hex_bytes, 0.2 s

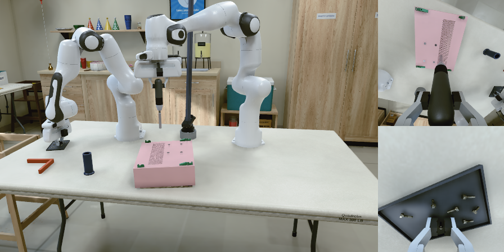R -752 600 1660, 0 100 0, 27 0 96, 10. L -134 216 1310, 0 100 0, -98 0 -18, 33. Camera 617, 0 29 96, 100 1 0

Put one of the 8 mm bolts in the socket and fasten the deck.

8018017EE800800800E0A800800800800800800FED
